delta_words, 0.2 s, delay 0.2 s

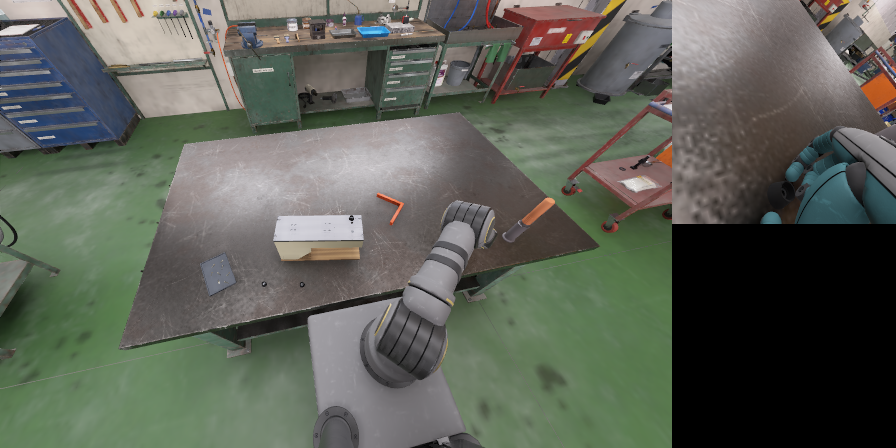R 544 793 477, 0 100 1, 75 0 67, 19, tips 14 17 90, 14 61 91, 5 36 62. Base. Camera 1550, 0 80 59, 100 0 0

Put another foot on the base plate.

R up 1 tipaway 0 close 2t500502500i500498501m500500500 B500500500
